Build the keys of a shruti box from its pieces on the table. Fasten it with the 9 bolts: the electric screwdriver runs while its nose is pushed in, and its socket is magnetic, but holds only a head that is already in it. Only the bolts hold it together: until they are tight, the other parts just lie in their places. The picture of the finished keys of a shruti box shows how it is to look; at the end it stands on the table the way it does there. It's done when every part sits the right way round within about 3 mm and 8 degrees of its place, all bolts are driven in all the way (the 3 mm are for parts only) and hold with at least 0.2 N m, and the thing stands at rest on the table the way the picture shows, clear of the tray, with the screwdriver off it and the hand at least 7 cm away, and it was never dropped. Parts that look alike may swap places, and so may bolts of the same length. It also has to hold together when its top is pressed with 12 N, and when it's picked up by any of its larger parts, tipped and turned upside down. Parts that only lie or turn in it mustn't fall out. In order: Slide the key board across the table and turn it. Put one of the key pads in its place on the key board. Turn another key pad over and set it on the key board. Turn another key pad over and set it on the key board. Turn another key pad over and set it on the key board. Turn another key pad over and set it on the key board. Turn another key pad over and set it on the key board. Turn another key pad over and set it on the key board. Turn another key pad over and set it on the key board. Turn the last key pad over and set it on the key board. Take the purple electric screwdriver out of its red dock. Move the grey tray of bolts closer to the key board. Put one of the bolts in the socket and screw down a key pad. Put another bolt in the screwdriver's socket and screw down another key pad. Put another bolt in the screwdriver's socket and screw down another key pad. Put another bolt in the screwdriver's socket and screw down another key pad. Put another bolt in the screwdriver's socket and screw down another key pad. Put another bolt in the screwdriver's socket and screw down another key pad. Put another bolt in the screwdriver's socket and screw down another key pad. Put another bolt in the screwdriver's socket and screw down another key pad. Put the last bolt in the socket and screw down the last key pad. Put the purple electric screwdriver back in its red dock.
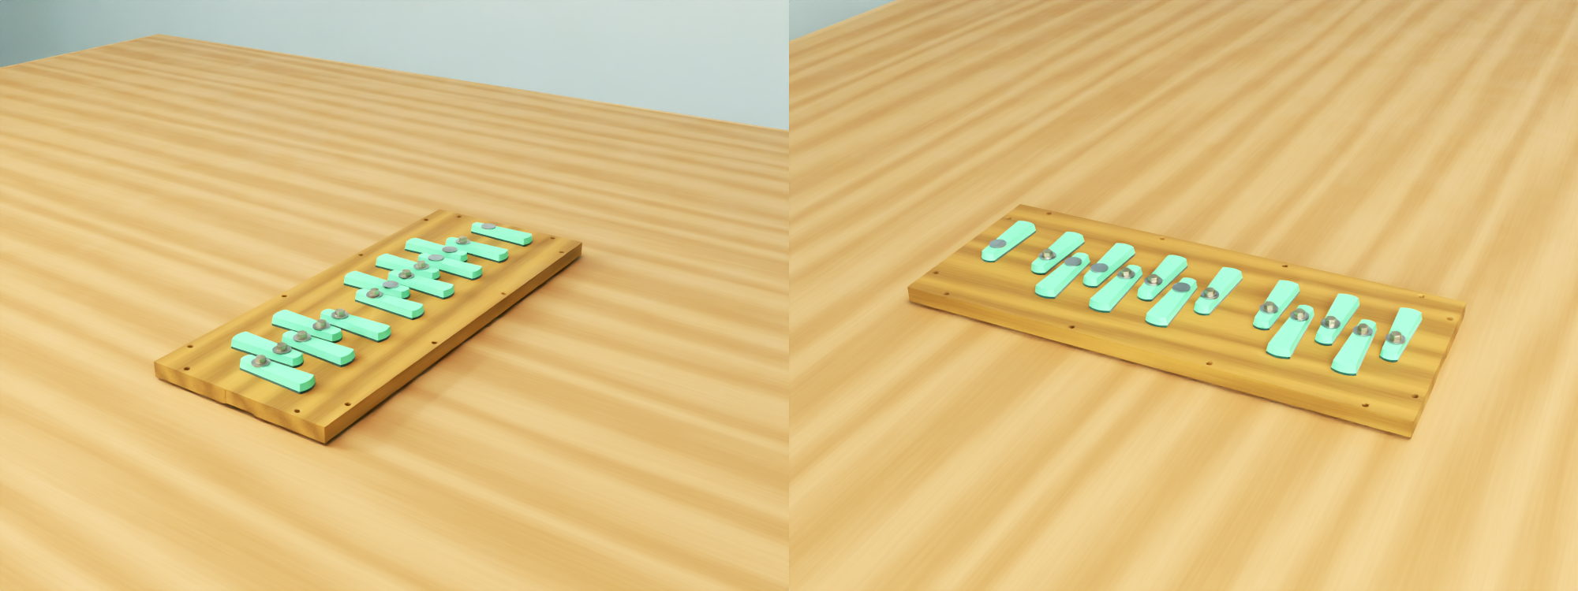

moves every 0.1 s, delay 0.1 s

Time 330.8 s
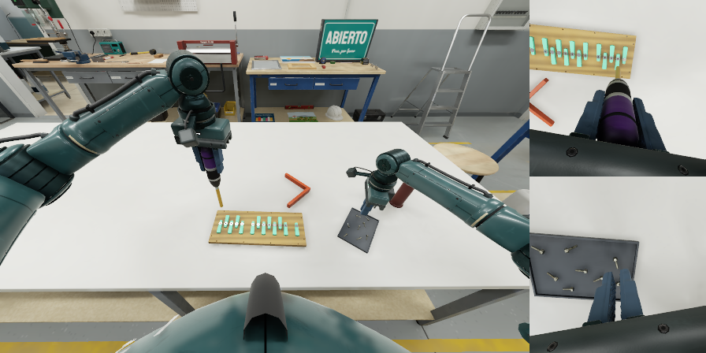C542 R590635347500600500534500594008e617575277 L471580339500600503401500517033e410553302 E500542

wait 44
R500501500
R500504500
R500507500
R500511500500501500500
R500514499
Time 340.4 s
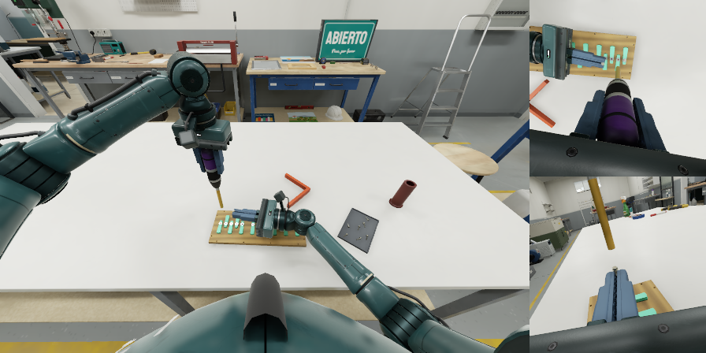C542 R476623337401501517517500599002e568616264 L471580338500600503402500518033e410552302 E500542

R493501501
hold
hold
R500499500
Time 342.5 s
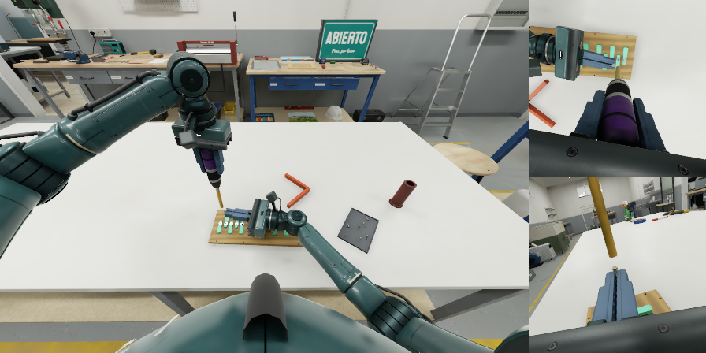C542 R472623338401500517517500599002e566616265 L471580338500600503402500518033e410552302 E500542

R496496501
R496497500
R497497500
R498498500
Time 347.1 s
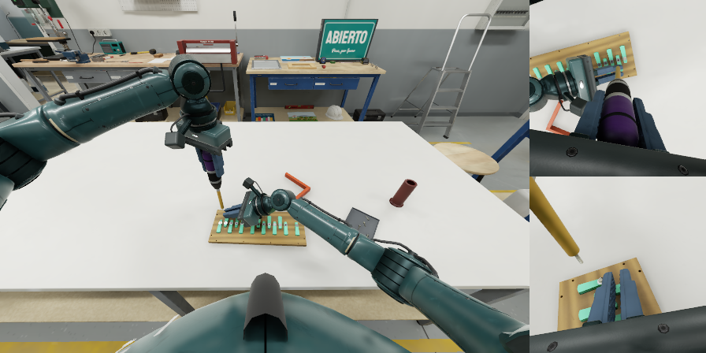C542 R469635345416552515517500598008e570602285 L471584338500600503409499542033e407544301 E500542

R498507499 L499524499500482500500
R499504499 L500523500500483499500
R500502499 L500520500500487500500
L499516499500492500500
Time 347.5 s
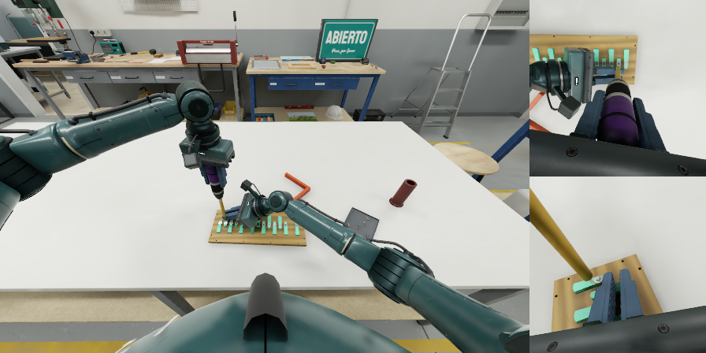C542 R469636345416551515517500598008e569603285 L471594338500600503402500521033e406549300 E500542

L499509500500496500500
L499505500
hold
hold
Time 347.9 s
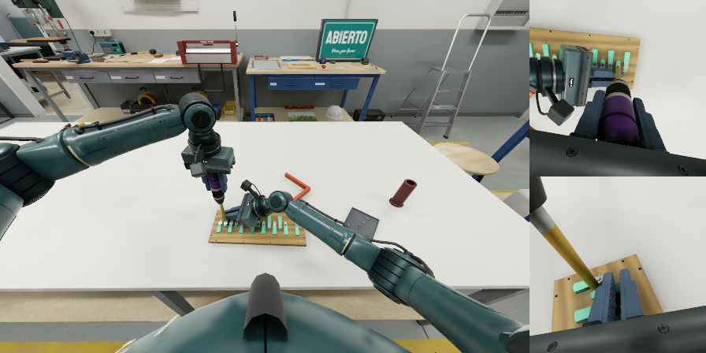C542 R469636345416551515517500598008e569603284 L471597338500600503402500518033e406551300 E500542

hold
hold
hold
hold
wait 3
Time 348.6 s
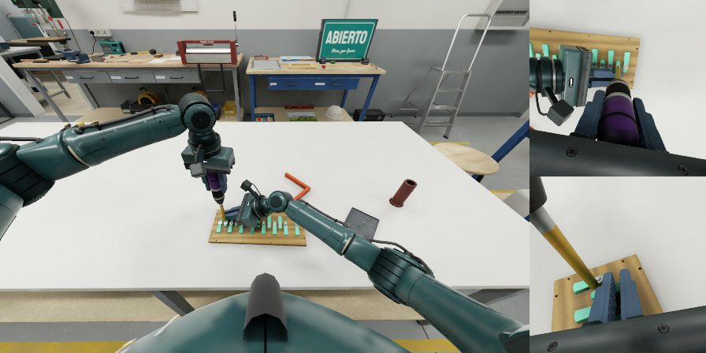C542 R469636345416551515517500598008e569603284 L471597338500600503402500518033e406551300 E500542

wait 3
L500501501
L500502502
L500502501
L500501500
L500501500
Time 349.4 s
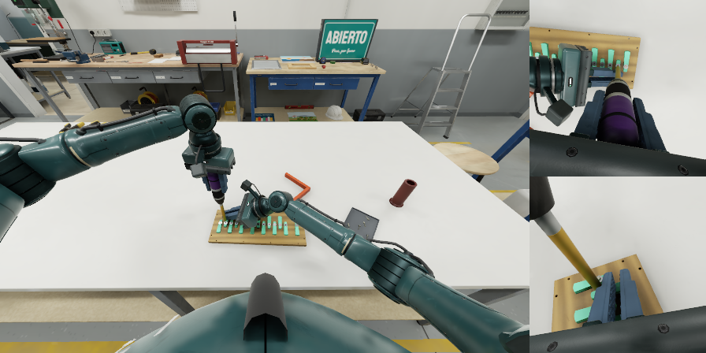C542 R469636345416551515517500598008e569603284 L471598338500600503402500518033e406551300 E500542

hold
L499501500
L499501499
R500502500 L500500499
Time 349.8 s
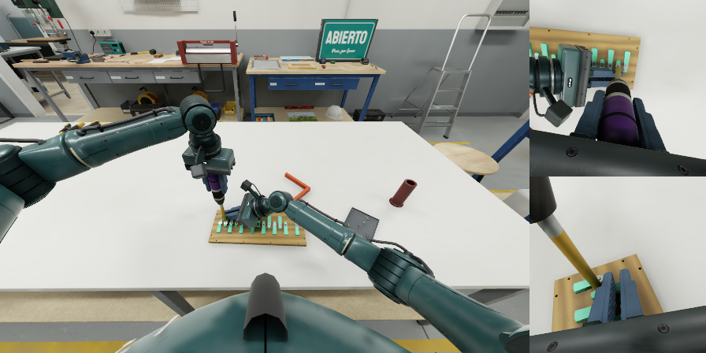C542 R469636345416551515517500598008e569603285 L471598338500600503402500518033e405552300 E500542

L501500499
L501500500
L501499501
L500499501
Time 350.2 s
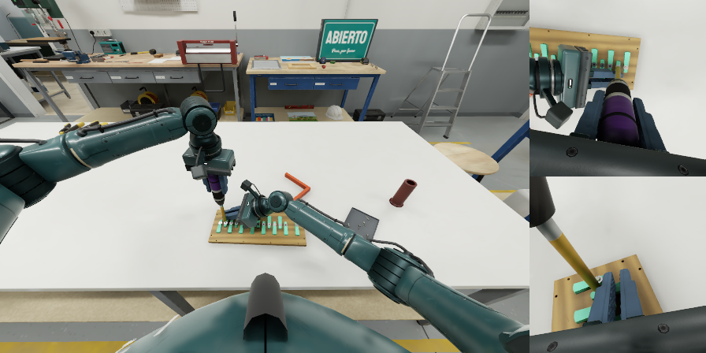C542 R469636345416551515517500598008e569603285 L471598338500600503402499518033e406552300 E500542

L500500500
hold
L500500500
hold
L500501500
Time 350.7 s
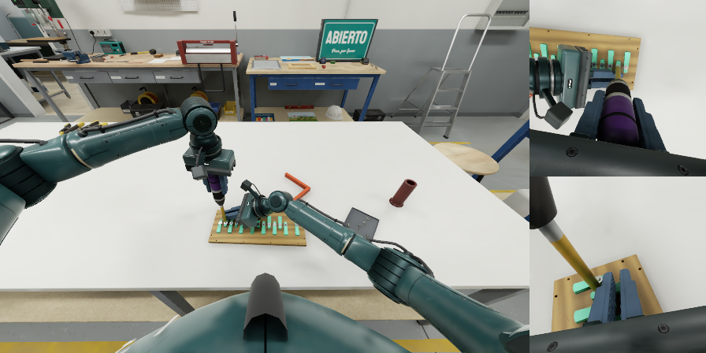C542 R469636345416551515517500598008e569603285 L471599338500600503402499518033e406552300 E500542

hold
hold
L500500500
hold
L500501500
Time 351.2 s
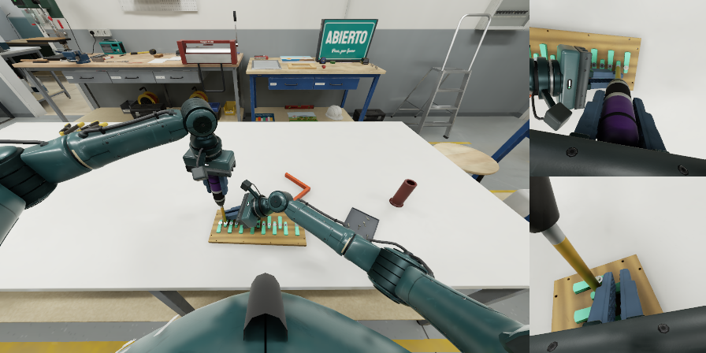C542 R469636345416551515517500598008e569603285 L471599338500600503402500518033e406552300 E500542

hold
L500500500
L500500500
hold
L500501501
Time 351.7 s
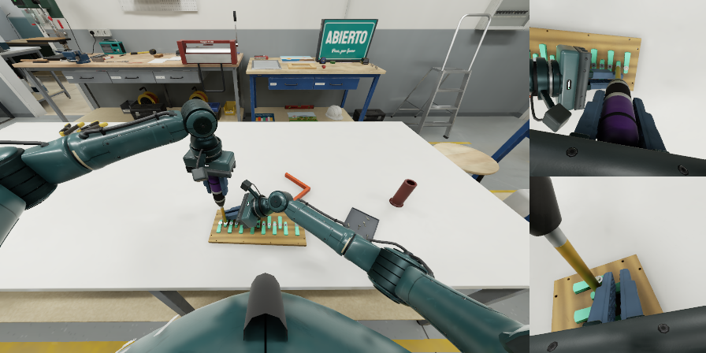C542 R469636345416551515517500598008e569603285 L471600338500600503402500518033e406552300 E500542

hold
L500500500
hold
hold
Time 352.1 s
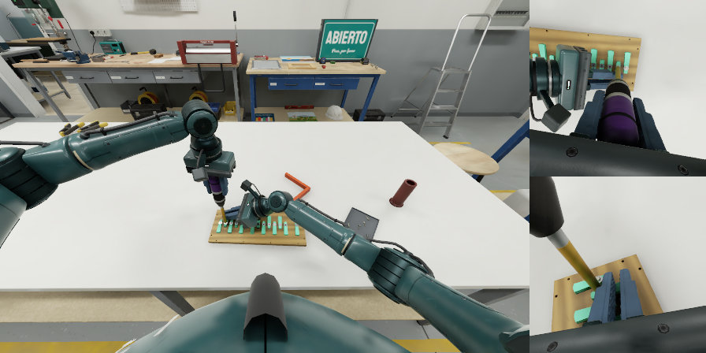C542 R469636345416551515517500598008e569603285 L471600338500600503402499518033e406552300 E500542

hold
hold
Le512549496
hold
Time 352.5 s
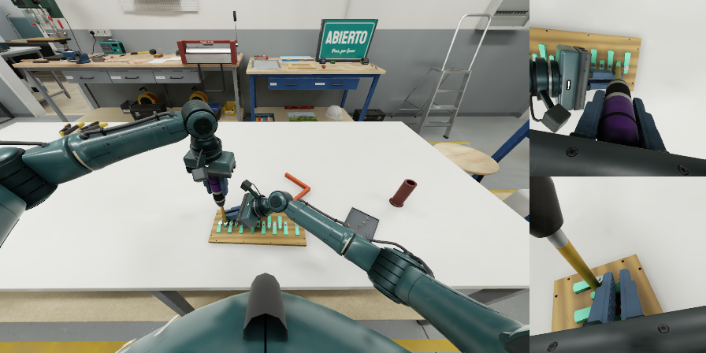C542 R469637345416551515517500598008e569603285 L471600338500600503402499518033e407560300 E500542

hold
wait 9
L500502500
L500503500
L500504500
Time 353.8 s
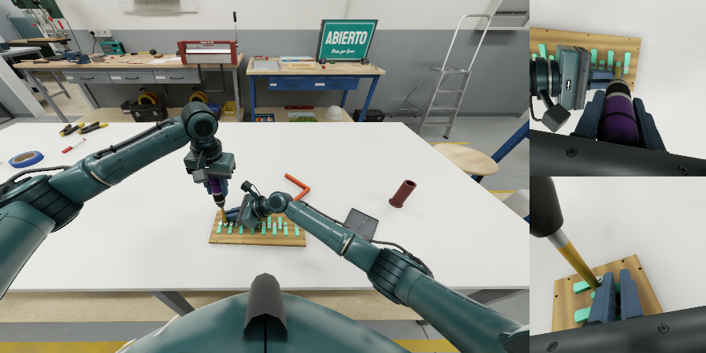C542 R469637345416551515518500598008e569603284 L471601338500600503402500518033e409566299 E500542

L500504500
L500504501
L500504501
L500504500
